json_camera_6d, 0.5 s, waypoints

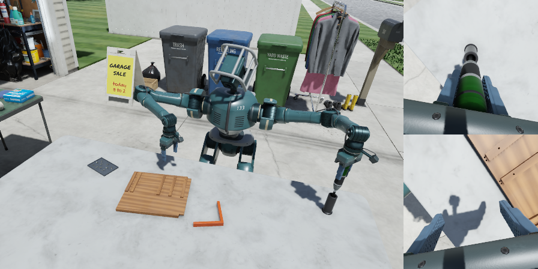R -172 108 1436, -5 86 51, -50 42 -76, 90. L 607 176 1149, -4 86 51, -87 22 -45, 35. Base. Camera 930, 4 -86 -51
{"right": {"position": [-0.172, 0.108, 1.436], "rotation": [0.864, 0.291, -0.412, -0.502, 0.420, -0.756], "gripper": 0.090}, "left": {"position": [0.607, 0.176, 1.149], "rotation": [0.495, 0.461, -0.737, -0.868, 0.220, -0.445], "gripper": 0.035}, "base": [0.000, 0.000, 0.000]}

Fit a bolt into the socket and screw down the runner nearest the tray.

{"right": {"position": [-0.173, 0.121, 1.439], "rotation": [0.822, 0.318, -0.473, -0.568, 0.394, -0.723], "gripper": 0.090}, "left": {"position": [0.600, 0.110, 1.122], "rotation": [0.495, 0.457, -0.739, -0.868, 0.222, -0.444], "gripper": 0.000}, "base": [0.000, 0.000, 0.000]}
